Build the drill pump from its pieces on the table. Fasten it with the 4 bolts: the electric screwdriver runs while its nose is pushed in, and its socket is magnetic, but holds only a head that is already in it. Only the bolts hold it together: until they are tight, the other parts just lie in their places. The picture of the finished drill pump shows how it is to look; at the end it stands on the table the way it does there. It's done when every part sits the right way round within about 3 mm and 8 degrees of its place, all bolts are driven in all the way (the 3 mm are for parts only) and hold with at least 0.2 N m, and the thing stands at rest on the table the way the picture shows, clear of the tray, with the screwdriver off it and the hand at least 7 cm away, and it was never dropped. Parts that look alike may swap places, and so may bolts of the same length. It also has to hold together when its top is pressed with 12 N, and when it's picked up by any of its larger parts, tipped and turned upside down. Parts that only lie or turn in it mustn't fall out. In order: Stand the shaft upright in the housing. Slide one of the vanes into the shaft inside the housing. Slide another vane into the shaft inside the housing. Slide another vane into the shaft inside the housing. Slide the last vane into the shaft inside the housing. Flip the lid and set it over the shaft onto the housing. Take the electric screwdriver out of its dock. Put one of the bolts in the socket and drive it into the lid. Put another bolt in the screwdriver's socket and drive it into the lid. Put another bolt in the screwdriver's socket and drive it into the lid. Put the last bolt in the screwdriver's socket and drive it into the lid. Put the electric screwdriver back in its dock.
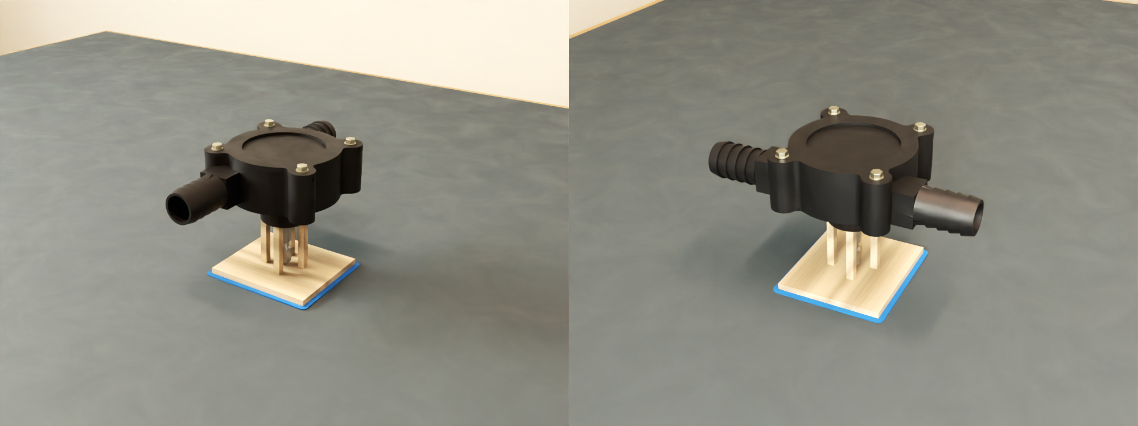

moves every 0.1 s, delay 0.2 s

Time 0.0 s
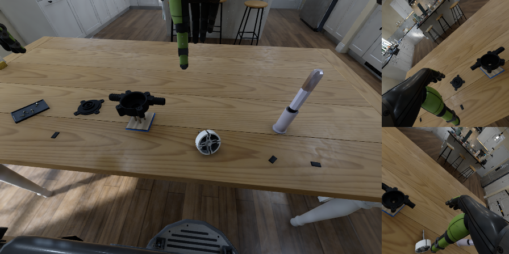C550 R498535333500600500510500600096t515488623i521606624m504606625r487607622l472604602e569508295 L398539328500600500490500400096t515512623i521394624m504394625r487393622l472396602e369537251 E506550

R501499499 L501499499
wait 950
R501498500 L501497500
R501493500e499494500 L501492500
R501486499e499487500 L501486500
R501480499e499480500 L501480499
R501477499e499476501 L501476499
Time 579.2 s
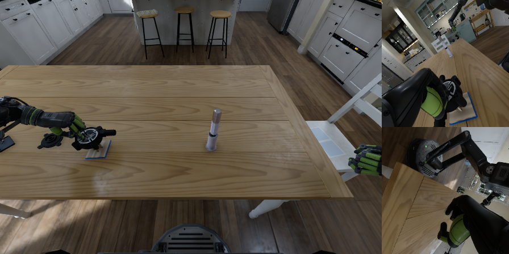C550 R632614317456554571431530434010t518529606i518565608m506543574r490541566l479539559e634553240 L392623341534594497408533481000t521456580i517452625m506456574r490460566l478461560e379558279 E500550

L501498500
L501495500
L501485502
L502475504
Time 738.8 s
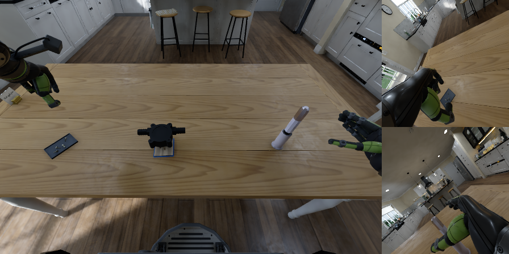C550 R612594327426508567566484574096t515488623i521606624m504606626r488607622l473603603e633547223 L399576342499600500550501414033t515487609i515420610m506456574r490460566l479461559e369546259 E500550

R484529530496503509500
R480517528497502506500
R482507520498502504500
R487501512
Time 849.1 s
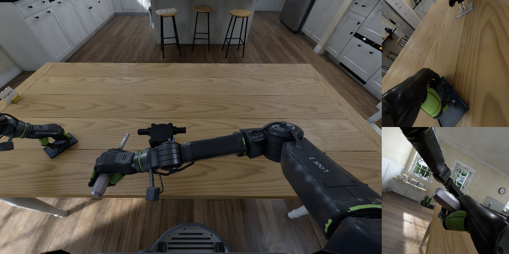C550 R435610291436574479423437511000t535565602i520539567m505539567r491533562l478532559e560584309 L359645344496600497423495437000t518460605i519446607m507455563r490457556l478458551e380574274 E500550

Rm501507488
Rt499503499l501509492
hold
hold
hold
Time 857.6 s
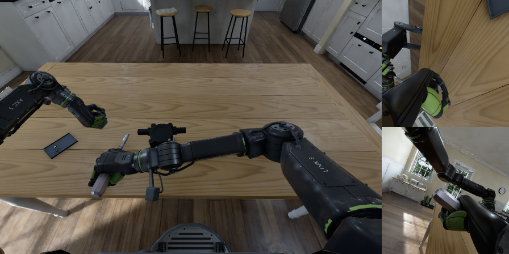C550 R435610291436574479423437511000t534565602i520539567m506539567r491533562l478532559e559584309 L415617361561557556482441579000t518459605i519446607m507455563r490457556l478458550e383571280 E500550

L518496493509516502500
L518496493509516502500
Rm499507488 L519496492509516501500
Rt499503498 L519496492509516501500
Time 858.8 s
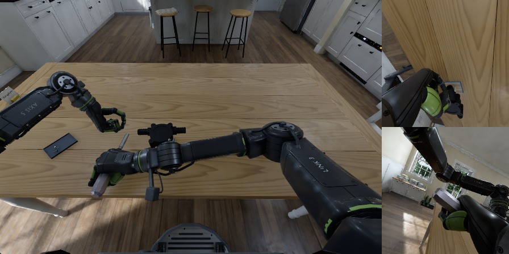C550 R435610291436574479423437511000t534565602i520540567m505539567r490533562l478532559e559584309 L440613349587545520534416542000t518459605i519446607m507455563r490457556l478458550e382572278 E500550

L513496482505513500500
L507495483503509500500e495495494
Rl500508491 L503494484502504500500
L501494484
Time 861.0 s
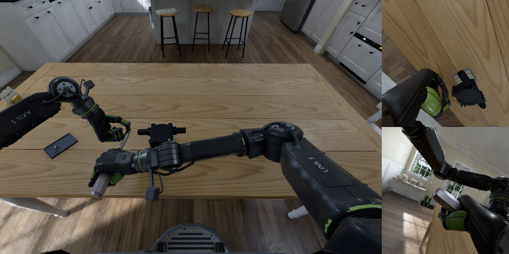C550 R435610291436574479423437511000t535565601i520539567m505539567r491533562l478532559e559584309 L447610336590544504541412524000t518459605i519446607m507455563r490457556l478458550e378570273 E500550

Rt499503497
hold
hold
Rm500506488
hold
Li504517484
hold
hold
hold
Rt499503499m501507488
hold
hold
Rr499510491
hold
hold
hold
Ri501505490m500506488
Rr499511492
hold
Rt498504497 Li504518484
Rm499507488
hold
hold
hold
hold
Rt499503498
hold
Rm500506488
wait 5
L501498497499499501500
Rm501507488 L501498495499498501500
L500498494499498501500
L500497494
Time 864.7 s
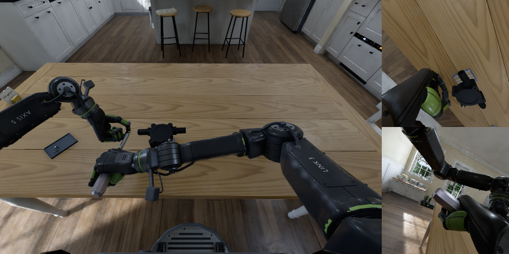C550 R435610291436574479423437511000t534565602i520539567m505539567r491533562l478532559e559584309 L447609335590544505542413525000t518459605i519446607m507455563r490457556l478458550e378570272 E500550

L501497495
L501498496
Rr499511493 L501499497
Rt500503498 L502500497
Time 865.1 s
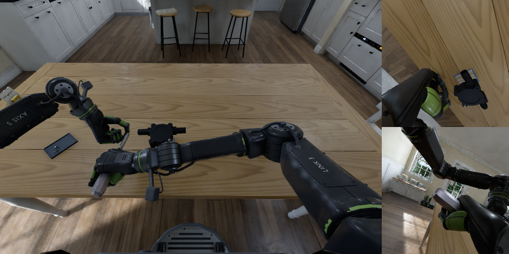C550 R435610291436574479423437511000t534565602i520539567m506539567r491533562l478532559e559585309 L447609334589545506542413527000t518459605i519446607m507455563r490457556l478458550e377569271 E500550

Rm500506488 L503499497
L503497498
L501497498500498494500
Rm499507488 L500498498501496487500
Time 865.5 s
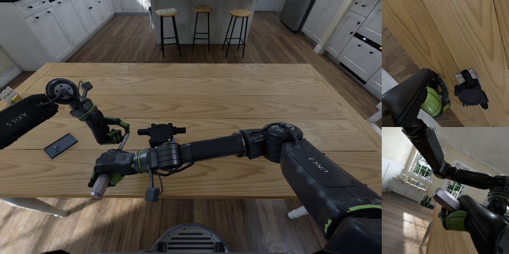C550 R435610290436574479423437511000t535565602i520540567m506539567r491534562l478532559e559585308 L447609333589545506542413527000t518459605i519446607m507455563r490457556l478458550e377569271 E500550

L498500497501495484500
L498501497501495483500
Rr499510492 L500501497500495482500
Rt499503498i500505490 L502501498500495482500
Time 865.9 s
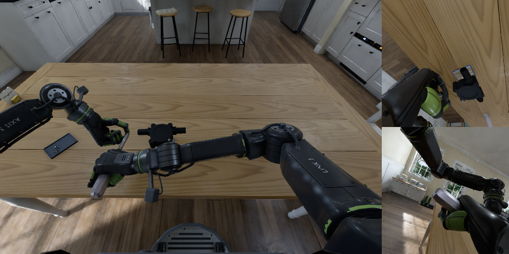C550 R435610290436574480423437511000t535565602i520540567m505539567r491534562l478532559e559585309 L447608333595527511523407528000t519460605i519446607m507455563r490457556l478458550e374570264 E500550

L503500498501495483500
L503498498501495483500
L502498497501495482500t501485492
L500498497501495482500
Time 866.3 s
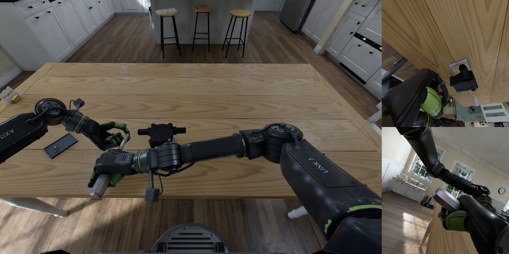C550 R435610290436574480423437511000t535565602i520540567m505539567r491533562l478532559e559586308 L447608333598502519497404528000t519459605i519446607m507455563r490457556l478458550e373573259 E500550

Rm500506488 L500500498501495483500i504518483
L500501498501495483500
Rr498510492 L501501498500494482500
L502500498500495482500
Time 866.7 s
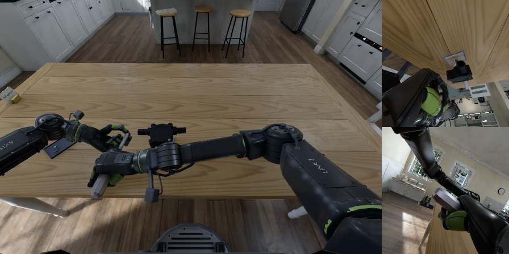C550 R435610291436574480423437511000t535565602i520540567m505539567r491533562l478532559e559585309 L447607333594476525470408526000t518459605i519446607m507455563r490457556l478458550e373577255 E500550

Ri501505490 L502500497501495483500
L502499497501495483500
L502499498500495483500
L502499498500495483500
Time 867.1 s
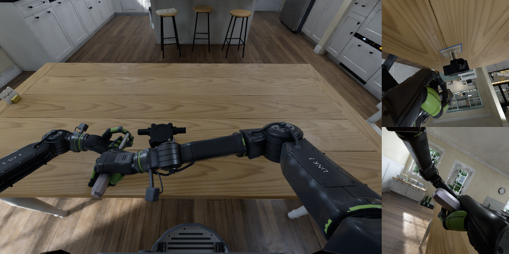C550 R435610291436574480423437511000t535565602i520540567m505539567r490533562l478532559e559585309 L447607333582453532445419522000t518460606i519446607m507455563r490457556l478458550e375583253 E500550

Rm501507488 L501499498501497488500t501485491
Rr499511492 L501499498
L501499498500500499500
Rt498503498
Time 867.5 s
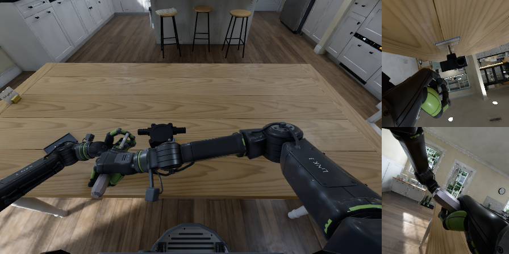C550 R435610291436574480423437511000t535565602i520540567m506539567r490533562l478532559e559585309 L446607333569438536429432518000t518460606i519446607m507455563r490457556l478458550e377589251 E500550

Le514527486
hold
Rm500506488
hold
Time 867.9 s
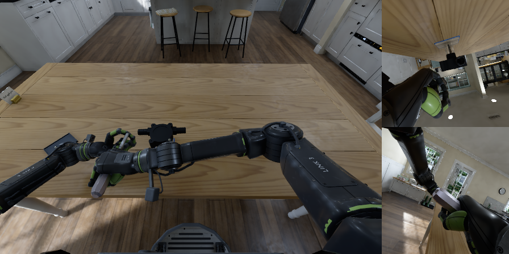C550 R435610291436574480423437511000t534565602i520540567m506539567r490533562l478532559e559585309 L446607333569437536429432518000t519460606i520447606m507455563r490457556l478458550e381596248 E500550

Rr499511492
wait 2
Rt499503498 Li504517484
Rm499507488
hold
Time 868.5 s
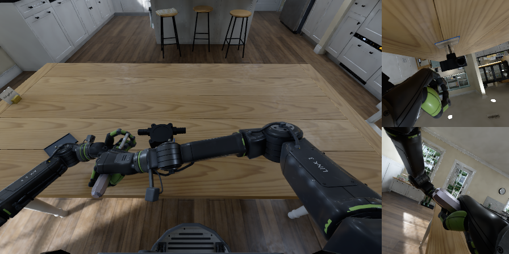C550 R435610291436574479423437511000t534565602i520540567m506539567r491533562l478532559e559585309 L446607333569437537429432518000t519460606i519446606m507455563r490457556l478458550e381596248 E500550

Lt502481486i503515491
Lt502483489i503514491
L502498499i503515490
Lt502482487i503516489
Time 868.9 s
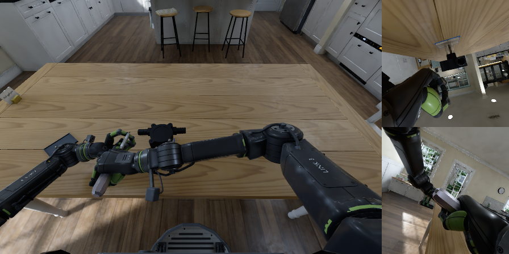C550 R435610291436574480423437511000t534565602i520540567m505539567r491533562l478532559e560585308 L446607333569437536429432518000t518458605i520449606m507455563r490457556l478458550e381596248 E500550

Lt503481487i504516489
hold
Rm500506488 Li504517488
Rt500503499 Lt503481486i504517487
hold
Lt503481486i504516487
Li504517488
Rt499504497 Ll500500501
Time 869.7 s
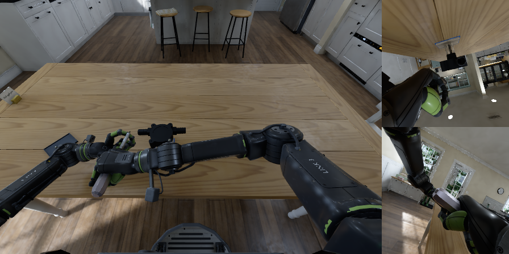C550 R435610291436574481423437511000t535565603i520540567m505539567r491533562l478532559e560586308 L446607333569438536429432518000t518457606i519450607m507455563r490457556l478458551e381596248 E500550

Rm501507488 Lt503482487i504516488
R501499498499499500500 Lt501487492i502511493m500500501r500501501
Lt501488492m500500502r500501502l501501501
Lr500501502l501501502
Lt501488492i502510493m500500502
Lr500500501
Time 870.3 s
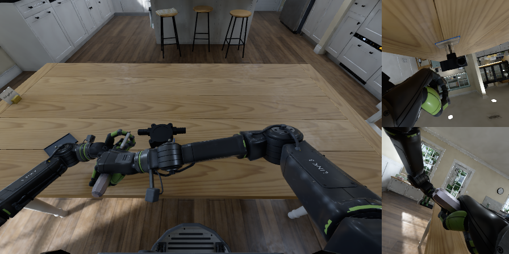C550 R435610291436574481423437511000t535565602i520540567m506539567r491533562l478532559e560586308 L446607333569438536429432518000t519457607i520450607m507455565r490458558l479459553e381596248 E500550

Lr500500501
Rm500506488 Lm500500501
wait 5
Rm499507488
hold
hold
L501498500
R501498499500500500500 L501499499
hold
Lt501489493
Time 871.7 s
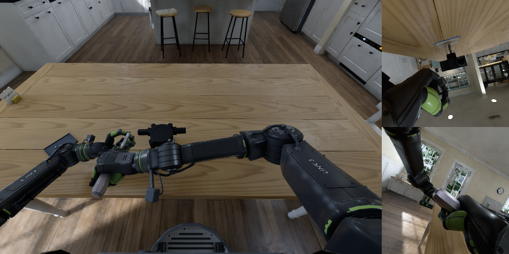C550 R435610291436574481423437512000t535565602i520540567m505539567r491533562l478532559e560587308 L446607333569437536429432518000t518457607i519450607m507456566r490458559l479459553e381596248 E500550

Rm500506488 Ll500500501
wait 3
Li502510494
hold
Rt498504497m501507488 Li502509494
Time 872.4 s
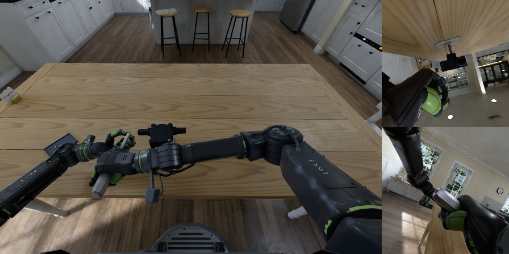C550 R435610291436574481424437512000t535565602i520540567m505539567r491533562l478532559e560587308 L446607333569438536429432518000t518457607i520450608m507456566r490458559l478459554e381596248 E500550

Lt500491494i501507495m500501501r500501501
hold
Lt500490494i501508495l501501500
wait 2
Rm500506488 Lt501493496i500506496
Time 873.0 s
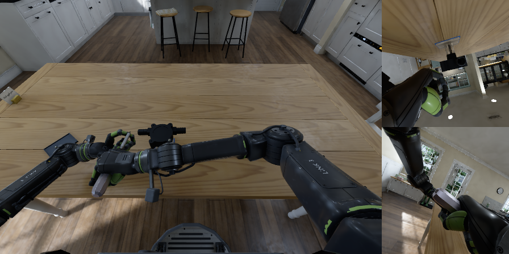C550 R435610291436574481423437512000t534566602i520540567m506539567r491533562l478532559e560587308 L446607333569438536429432518000t518457607i521450608m507456567r490459560l479460554e381596248 E500550

Lt501495497i500504497m500500501r500500501l500500501
Rt499503498 Li501504497m500500502
Lt502494496i501505496r500500501l500500501
Lt502492495i502507495
Lt502490493i502509494m499500500
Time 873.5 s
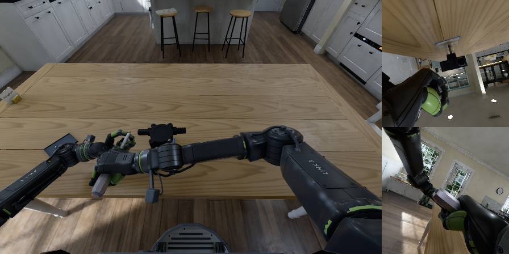C550 R435610291436574481424437512000t534565602i520540567m505539567r491533562l478532559e560587308 L446607333569438536429432518000t517456607i519449608m506457569r490459561l479460555e381596248 E500550

Rm499507488 Lt502489493i502510494m499500499r500500499l500500499
hold
Lt502492495i502507495
Lt502494497i501505497
Lt502494496m500500501r500500501l500500501
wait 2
Rm500506488 Lt502492495i501507495
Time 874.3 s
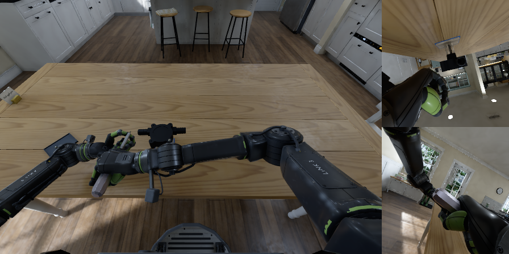C550 R435610291436574481424437512000t534565602i520540567m505539567r491533562l478532559e560587308 L446607333569437536429432518000t517457607i520449608m506457569r490459561l478460555e381596248 E500550

Li501508495
Lt501491495m500500499
Lt502491494r500500499
Lt501493496i501506496
Rt500503498 Lt501494496m500500501r499500500
Rm501507488 Lr500500501
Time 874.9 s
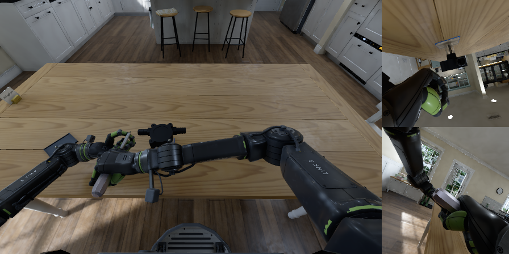C550 R435610291436574481424437512000t535565602i520540567m505539567r491533562l478532559e560587308 L446607333569438536429432518000t517457607i519449608m506457569r490459561l478460555e381596248 E500550

Rr500511492 Lt502493496
Lt502493495
hold
Lt502492495i502507495
Rr499511492 Lt502490494i502508494m500499500r500500499
Rm500506488 Li502509494m500499499l501500499
Rr498511492
Li502508494
Lt502491494i502508495
Rm499507488
hold
Rt499503499
hold
hold
hold
hold
Ri501504489
Rt499503497m500506488
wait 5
Rm501507488
hold
hold
hold
hold
Ri501505490
Rm500506488
hold
hold
Rt498503499
Ri500505490
Rm499507488
hold
hold
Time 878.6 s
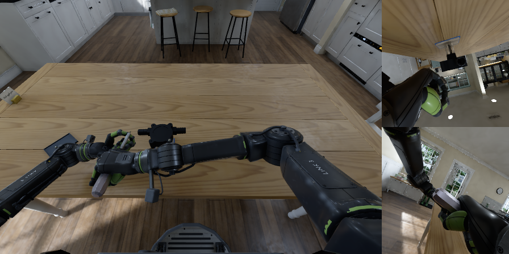C550 R435610291436574481424437512000t534565603i520540567m505539567r491534562l478532559e560587308 L446607333569438536429432518000t517457607i519449608m506456568r490459560l479460555e381596248 E500550

hold
Rt499504498r499511493
hold
Rt499504497
Rm500506487
hold
Ri501504490r499511492
hold
hold
hold
Rt500503498
Rm501507488
hold
hold
hold
hold
hold
Rm500506488
hold
Rt499503498
hold
hold
Rm499506488
Rr499510492
hold
hold
hold
hold
hold
hold
Rm500507488
Rt498503498
hold
hold
hold
hold
hold
Rm501506487
hold
hold
hold
hold
Rt499503497
Rr498511492
Rm500507488
hold
hold
Rt500503499
hold
hold
Rm499506488r499511492
hold
hold
hold
hold
Rt499503498
hold
Rm500507488
Rr499511492
hold
hold
hold
hold
hold
Rm501506488
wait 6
Rm500507488
Rt498504498
hold
Ri500505489
hold
hold
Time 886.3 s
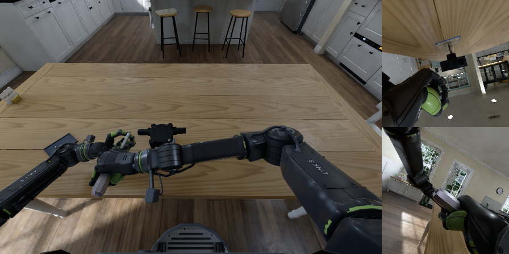C550 R435610291436574481424437512000t535565602i520540567m506539567r491533562l478532559e560587308 L446607333569438536429432518000t517457607i519449608m506456568r490459560l479460555e381596248 E500550

Rt499504497m499506488l500508492
hold
hold
hold
Ri501504489
hold
hold
Rm500507488
hold
hold
hold
hold
Rm501506488
hold
hold
Rt500503498
hold
Rl500508491
hold
Rm500507488
hold
hold
hold
Rr500511492
Rm499506488
Rt499503498
Rr499511492
hold
hold
hold
Ri501505490
Rm500507488r498511492l501509491
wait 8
Rt498503498m501506488l500508492
hold
hold
hold
hold
hold
Rt499503498m500506487
hold
hold
hold
hold
hold
Ri500505490m499507488l500508491
hold
hold
hold
hold
hold
hold
Rm500506488
Rr499511493
hold
Ri501504489
hold
hold
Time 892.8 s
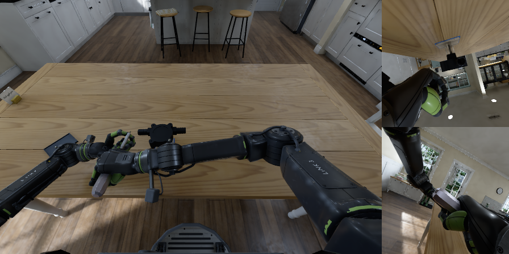C550 R435610291436574481424437512000t535565602i520540567m506539567r491533562l478532559e560587308 L446607333569438536429432518000t517457607i519449608m506456568r490459560l479460555e381596248 E500550

Rt500503498m501507488r499511492
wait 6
Rm500506488 L497503501t501495496i501505496m500500501r500500501l500500501
L491509503t501499498i500500498m500501503r500500502l500500503
Rt499503498 L483512510499495501500t501508500i499492500m500500505r500501505
L477510516498489503500t501509500i499491500m500500505l500500503
L471502516497485503500t500508501i499493501m500500502r500500502
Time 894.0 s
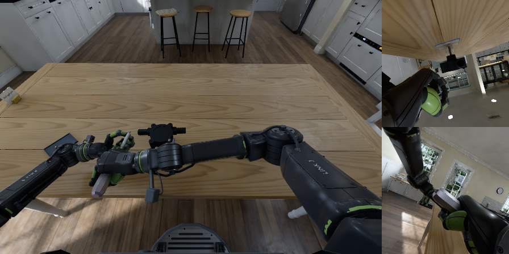C550 R435610291436574481424437512000t535565602i520539567m506539567r491533562l478532559e560586308 L443610334569438537429432518000t517457606i519449607m506457570r490459562l479460556e382597249 E500550

R502498498m499506488 L466493512497483501500m500500502r500500501
R502496493500500500500i501505490 L465487508497482499500t500501500l500501501
R503493489498502501500 L465485507496482497500
R506487493494504503500 L467485506496482495500
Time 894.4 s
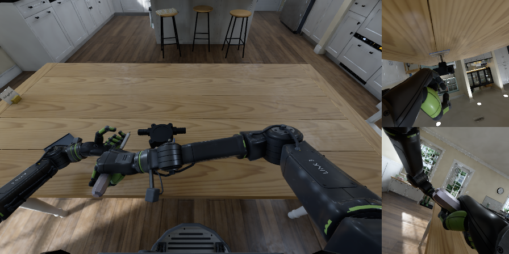C550 R435610291436574480423437512000t535565602i520540567m505539567r491533562l478532559e560587307 L429610342560441554428431505002t517466607i518441608m506456574r490460565l479460559e378593243 E500550

R510483502490506504500 L469486505496482494500
R514478515487507505500 L470488504496483492500
R515475524486506506500 L471489503496484491500
R516472530485505505500 L473490503495485490500e499497486
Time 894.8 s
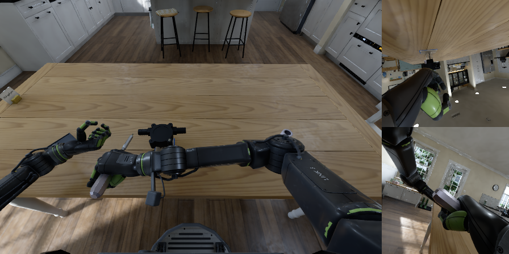C550 R438605290431568477428435525000t535565602i520540567m505539567r491533562l478532559e565594303 L414604345538442572424436489002t518466606i518440608m506456574r491460566l479461559e376589235 E500550

R516469532484505505500m500506487 L474491502495486489500
R515470534484504504500 L476492501495486488500
R515473534484502503500 L478493500494486488500
R512476534484502503500r499510491 L480494499493487488500
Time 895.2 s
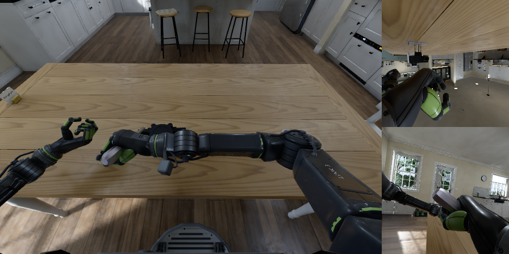C550 R444592303423555467436438545000t535565602i520540567m505539567r491533562l478532559e573583307 L400601347513444582419447476002t518466606i518440608m506456574r491460566l479461559e376588228 E500550

R510478533483502502500 L481495499493487488500
R506480530483501501500 L482495499493488488500
R503481528484501502500 L482495499493489487500
R501485525484502502500t498503498m501507488r499511492 L483496499492489487500
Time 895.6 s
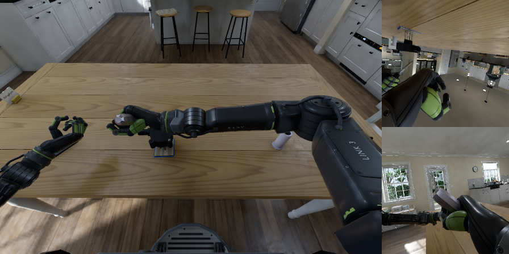C550 R448582317420542456440450562000t535565602i520540566m505539567r491533562l478532559e573556314 L390599347486453587416459464002t518466606i518440608m506456574r491460566l479461559e377590223 E500550

R501488525483502501500 L484497499492489487500
R500488524483502502500 L486498499492489488500
R499487524484503502500i500505490 L486499499491489487500
R499488524484503502500t499503498 L487500499491490487500
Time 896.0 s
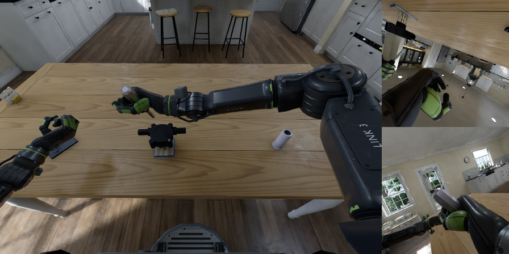C550 R448576329418527449442466574000t534565602i520540566m506539567r491533562l478532559e568546315 L381599347464468588416471455002t518466606i518440608m506456574r491460566l479461559e379591219 E500550

R500490526483503503500r499511493 L488500498491490487500
R500493524484503503500m500507488 L489500498491491487500
R500495521486503502500 L489500498491491486500
R501500513490502502500 L490501499491491487500
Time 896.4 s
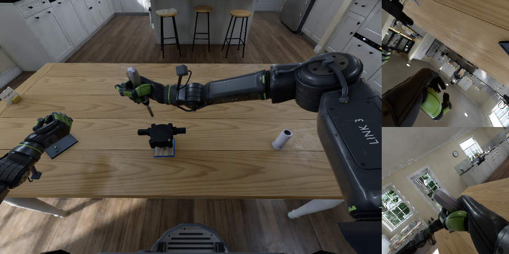C550 R447572340415510448447484583000t534565602i520540566m506539567r491533562l478532559e563544315 L375601347446489584419481445002t518466606i518440608m506456574r491460566l479461559e380593219 E500550

R502507506494502501500 L490502499491491487500e502505506
R501512501497501500500 L491502499490491486500
R501512498 L491502499490492486500
R501508497i501505490m499507488 L491503499490492487500
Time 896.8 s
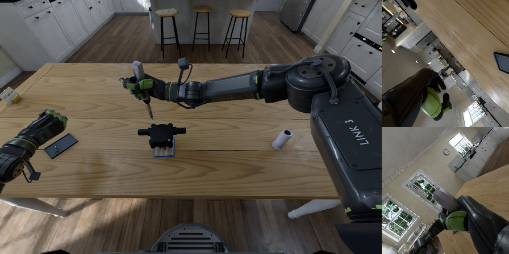C550 R447573345414500449449495586000t534565602i520540566m506539567r491534562l478532559e561547315 L369603347436513575424489437002t518466606i518440608m506456574r491460566l479461559e380594221 E500550

L491504498490492487500
L493505497490492486500
L494505498491492486500
Rl500509492 L494506499490492486500
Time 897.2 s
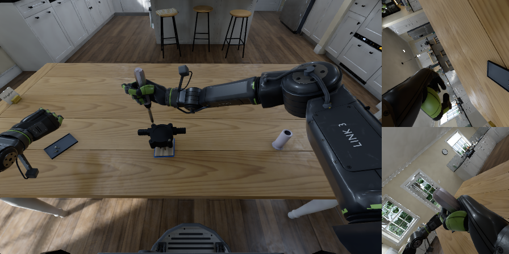C550 R447577345414500449449495586000t534565602i520540566m505539567r491534562l478532559e561549315 L365606346432537564430494429002t518466606i518440608m506456574r491460566l479461559e378592225 E500550

L494506499490493486500
Rm500507488 L495507499491493486500e495493514
R501498499500500500500r498510492 L496508499490492486500
L497509498490492486500
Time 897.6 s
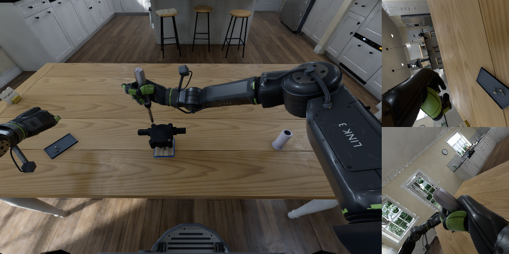C550 R447576345414500449449495586000t534565602i520540566m505539567r491534562l478532559e561549315 L362611345437560549437497422002t518466606i518440608m506456574r491460566l479461559e376589230 E500550

L497510498491493486500
R501498498t500503499 L497512498491493485500
L497512497491492485500
L497513498491492485500
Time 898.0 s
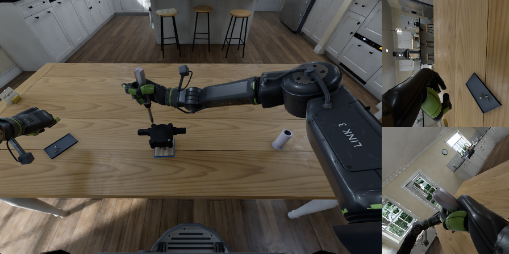C550 R447576345414499449449495586000t534565602i520540566m505539567r490533562l478532559e561549315 L360617344447579532446498416002t518466606i518440608m506456574r491460566l479461559e374586236 E500550

Rt499503498m501507488r499511492 L499514499492493485500
Rl500508491 L499515499492493485500
L498516498492492485500
L496516498492492485500
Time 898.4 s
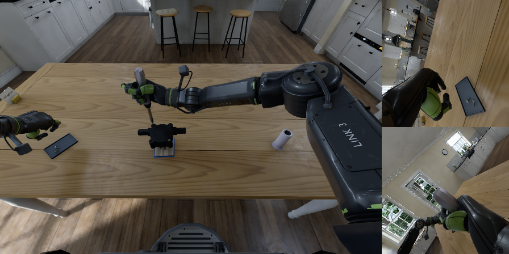C550 R447576345414499449449495586000t535565602i520540566m506539567r490533562l478532559e561549315 L360624343464592516456498410002t518466606i518440608m506456574r491460566l479461559e374585242 E500550

L494516498493492486500
L490515499494492487500
L486514500495493488500
Rt499503497m500507488r499511492 L484511500496494490500
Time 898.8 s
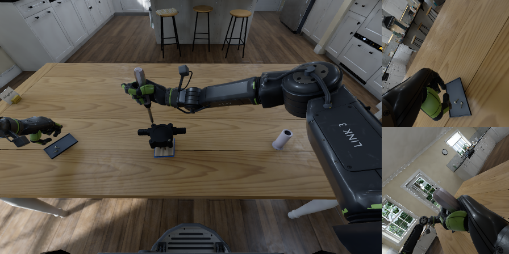C550 R447576345414499449449495586000t535565602i520540566m506539567r490533562l478532559e561549315 L358632342485599501467496406002t518466606i518440608m506456574r491460566l479461559e376588249 E500550

L485508500497496494500
L492503499499498497500
L498500499
L500498499500500501500
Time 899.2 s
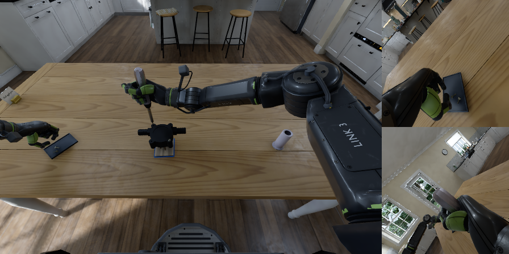C550 R447576345414499449449495586000t535566601i520540566m506539567r491533562l478532559e561549315 L352637342499600495473495404002t518466606i518440608m506456574r491460566l479461559e378588256 E500550

hold
Rl501508491
Rt499502499
Rm499507488
